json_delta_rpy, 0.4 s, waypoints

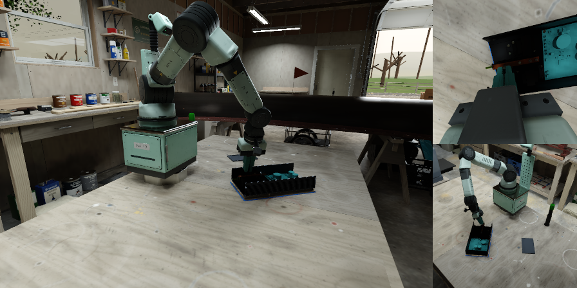R 371 25 96, -18 23 -96, 79 61 0, 6. Camera 613 -800 418, -40 88 -26, 91 42 1

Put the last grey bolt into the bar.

{"arm": {"position": {"x": 0.5, "y": -0.5, "z": -17.3}, "rotation": {"roll": 0.1, "pitch": -0.4, "yaw": 0.1}, "grip": 0.00}}
